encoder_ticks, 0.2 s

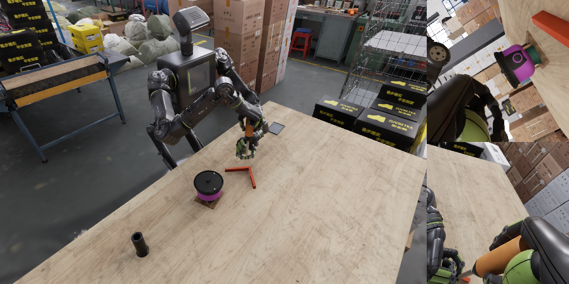R joints 71 33 -37 95 72 -94 5, 535 -144 312, 0 4 -100, 73 68 3, 28, tips 15 24 124, 24 67 125, 7 67 125, -10 43 56, -21 41 51. L joints 45 12 -55 76 -66 37 24, 539 -148 140, 70 -70 -14, 71 70 -2, 0, tips 18 -38 106, 20 -51 108, 7 -45 64, -10 -42 57, -22 -41 52. Torso joints 385. Base. Camera 950 -818 884, -52 57 -64, 74 67 -1
2861,2427,1628,3129,2863,984,2102,28,15,24,124,24,67,125,7,67,125,-10,43,56,-21,41,51,2556,2183,1419,2913,1294,2469,2316,0,18,-38,106,20,-51,108,7,-45,64,-10,-42,57,-22,-41,52,385,0,0,2048

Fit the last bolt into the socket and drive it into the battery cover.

2856,2430,1628,3131,2862,988,2099,13,18,45,118,22,56,122,6,58,122,-10,43,56,-21,41,52,2556,2183,1419,2913,1294,2469,2316,0,19,-41,104,20,-48,105,7,-45,64,-10,-42,57,-21,-41,52,385,0,0,2048
